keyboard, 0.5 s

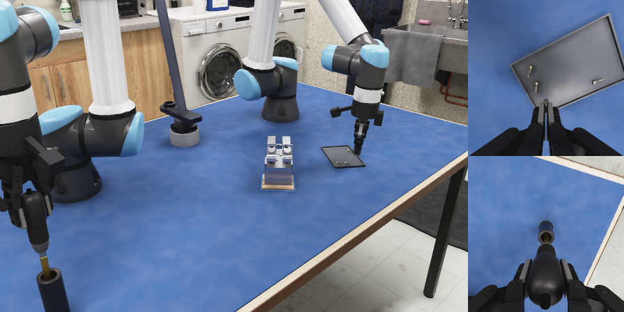R -315 351 549, 0 100 -1, -55 -1 -83, 35. L 366 535 1154, -5 100 1, 34 1 94, 2. Camera 592, -1 44 90, 100 1 0

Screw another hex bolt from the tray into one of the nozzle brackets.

R> d11 r67 w9 q2 x35 L> a7 r32 s12 i4 q3 j17 x1
